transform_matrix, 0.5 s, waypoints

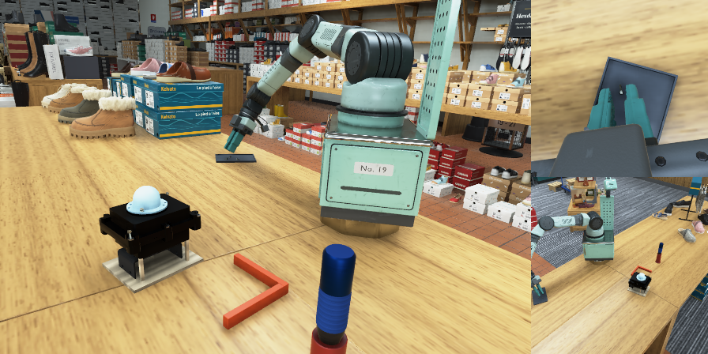R 451 -413 47, 38 40 -83, 72 -69 -1, 16. Camera 81 870 389, 17 -93 -32, -98 -19 4
matrix: 0.581 0.721 0.377 0.451 0.600 -0.692 0.400 -0.413 0.550 -0.006 -0.835 0.047; gripper: 0.016

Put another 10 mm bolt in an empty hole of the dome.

matrix: 0.446 0.724 0.526 0.457 0.464 -0.690 0.556 -0.407 0.766 -0.003 -0.643 0.024
